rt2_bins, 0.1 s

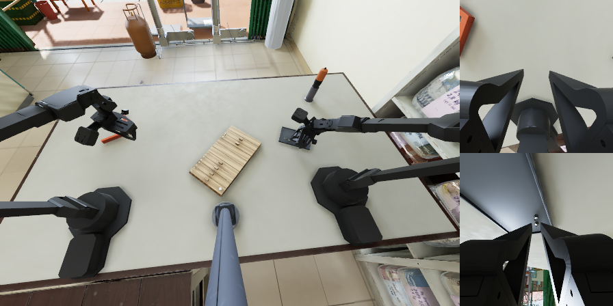R 313 -340 38, 38 32 -87, -74 67 -8, 11. L 302 342 149, 1 0 -100, -48 -88 -1, 34. Head -6 60. Camera -94 -7 652, 50 -5 -87, -10 -100 0

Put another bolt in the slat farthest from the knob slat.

0 128 128 128 132 131 119 212 128 128 128 128 128 128 126 128 128
